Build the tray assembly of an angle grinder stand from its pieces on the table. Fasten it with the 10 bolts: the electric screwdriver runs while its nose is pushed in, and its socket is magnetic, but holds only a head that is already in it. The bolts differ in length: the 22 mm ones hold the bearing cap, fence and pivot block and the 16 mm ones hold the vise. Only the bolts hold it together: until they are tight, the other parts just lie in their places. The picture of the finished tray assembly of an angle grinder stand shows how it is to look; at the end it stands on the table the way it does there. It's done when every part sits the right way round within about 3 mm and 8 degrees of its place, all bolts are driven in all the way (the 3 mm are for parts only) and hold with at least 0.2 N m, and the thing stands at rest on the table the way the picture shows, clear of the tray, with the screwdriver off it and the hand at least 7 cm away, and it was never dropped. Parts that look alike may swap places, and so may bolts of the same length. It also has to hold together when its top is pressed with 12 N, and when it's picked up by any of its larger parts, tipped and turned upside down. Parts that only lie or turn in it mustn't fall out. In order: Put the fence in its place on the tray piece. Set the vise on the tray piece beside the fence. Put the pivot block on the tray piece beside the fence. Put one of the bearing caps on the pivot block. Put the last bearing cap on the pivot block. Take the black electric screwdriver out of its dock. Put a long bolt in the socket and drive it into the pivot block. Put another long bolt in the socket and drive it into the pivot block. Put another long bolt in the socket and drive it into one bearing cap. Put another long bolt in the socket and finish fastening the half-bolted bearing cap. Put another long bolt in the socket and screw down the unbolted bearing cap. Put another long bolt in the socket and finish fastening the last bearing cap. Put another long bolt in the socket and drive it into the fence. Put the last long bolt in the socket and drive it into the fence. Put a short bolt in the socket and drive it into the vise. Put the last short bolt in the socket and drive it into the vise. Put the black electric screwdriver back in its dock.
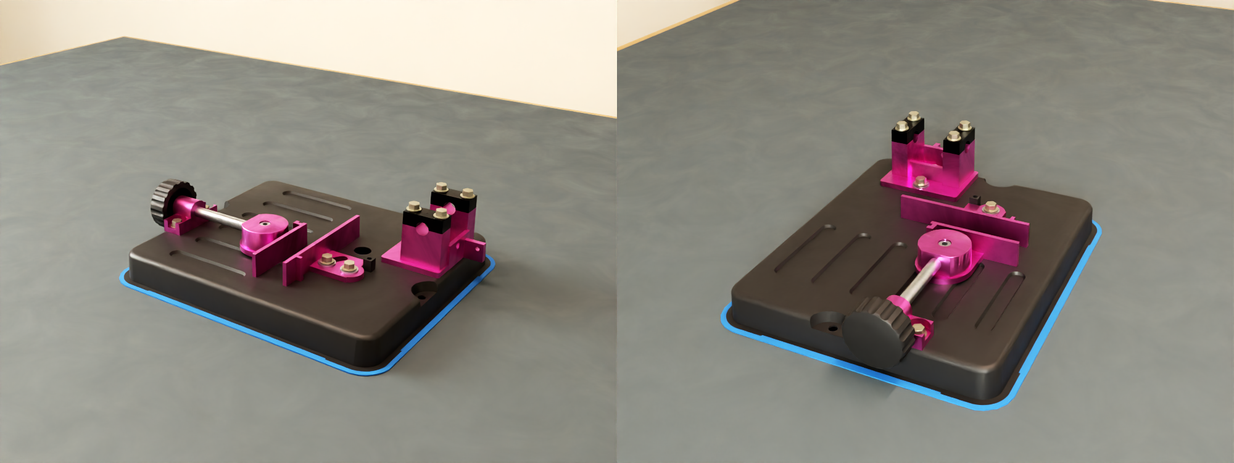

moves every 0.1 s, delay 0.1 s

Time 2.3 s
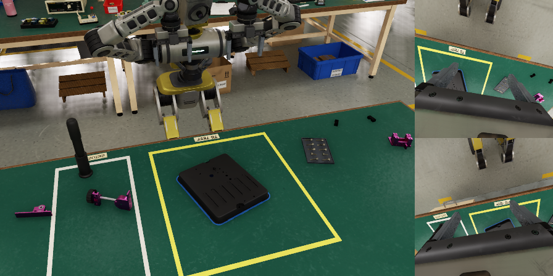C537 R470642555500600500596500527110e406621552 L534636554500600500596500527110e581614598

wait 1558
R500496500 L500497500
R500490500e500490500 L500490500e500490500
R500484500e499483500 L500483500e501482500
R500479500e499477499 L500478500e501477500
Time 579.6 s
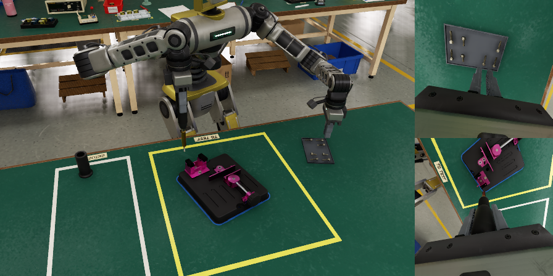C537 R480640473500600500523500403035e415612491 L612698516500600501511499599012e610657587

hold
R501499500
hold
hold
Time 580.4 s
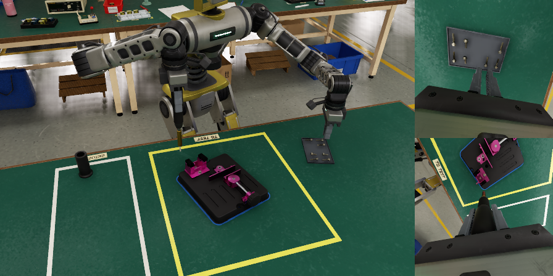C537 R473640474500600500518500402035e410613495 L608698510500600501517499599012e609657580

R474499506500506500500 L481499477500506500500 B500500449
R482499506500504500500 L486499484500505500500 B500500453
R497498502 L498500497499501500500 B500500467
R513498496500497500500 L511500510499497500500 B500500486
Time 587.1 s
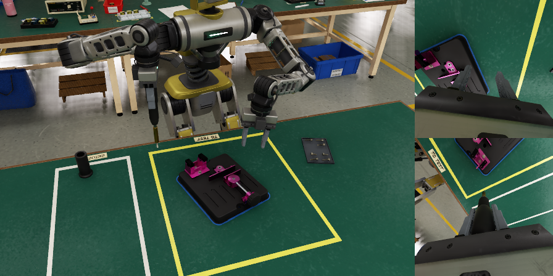C537 R459640478500600500506500400035e399611507 L534688489488599490599511488056e586653547

L452492493493529500500
L452491493493529499500
L453492493493529499500
L457493493493527499500
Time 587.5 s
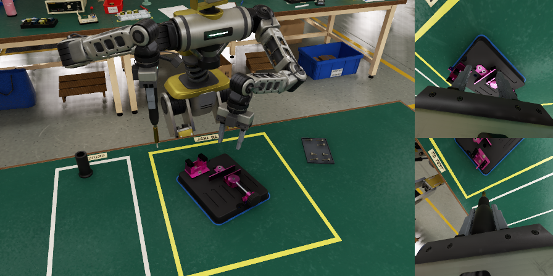C537 R459640478500600500506500400035e399611507 L514685486484598487584507446056e574649540

L462494494494524499500
L470495495495519499500
L479496497496513500500
L489498499498507500500
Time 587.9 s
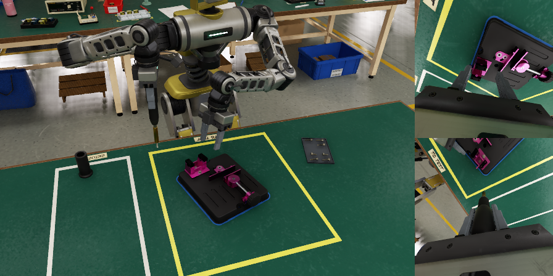C537 R459640478500600500506500400035e399611507 L500682484481597485564501424056e565646536

L497500500499502500500
L500500500
hold
hold
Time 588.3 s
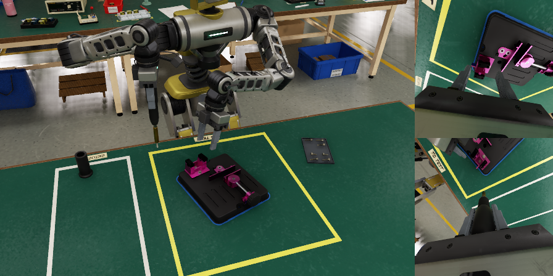C537 R459640478500600500506500400035e399611507 L499682484480597484563500422056e565646536

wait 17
L500501500
L499504499
L498509499
L496513498
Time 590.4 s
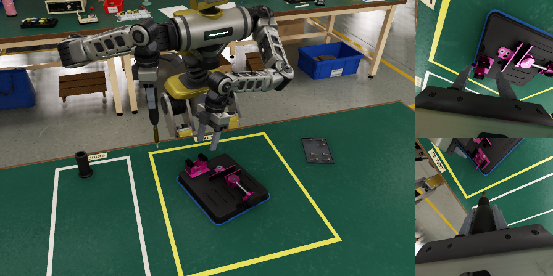C537 R459640478500600500506500400035e399611507 L499684483480597484563500422056e565647536

L496515497
L497515497
L497515497
L498513497
